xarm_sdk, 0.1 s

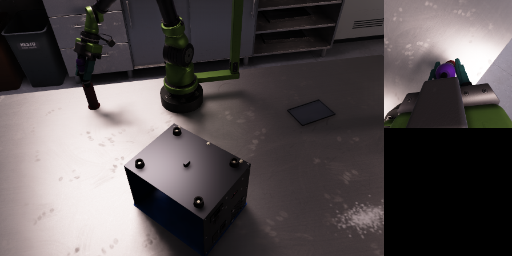R -20 -356 915, 36 -36 -86, -71 -71 0, 35. Camera 1039 -63 1587, -72 7 -69, 13 99 -4
arm.set_servo_cartesian([-20.3, -355.6, 914.7, 179.8, -30.6, -45.0])
arm.set_gripper_position(312)

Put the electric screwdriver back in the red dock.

arm.set_servo_cartesian([-19.7, -354.8, 913.9, 180.5, -30.4, -45.3])
arm.set_gripper_position(629)
